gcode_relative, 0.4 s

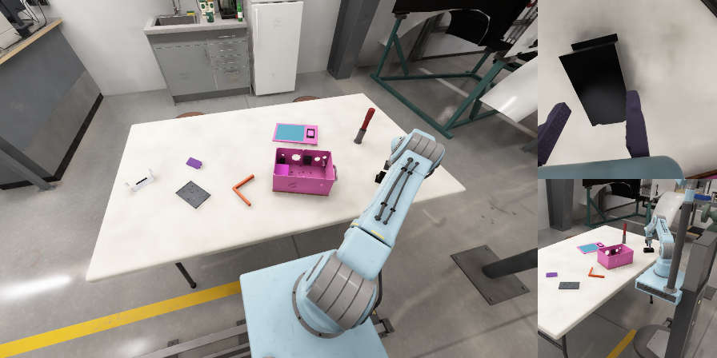R 452 -553 819, -13 -13 -98, -73 68 1, 67. Base. Camera 14 165 1564, 61 -16 -78, -25 -97 0

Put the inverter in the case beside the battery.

G91 G1 X-1.7 Y-1.9 Z-16.0
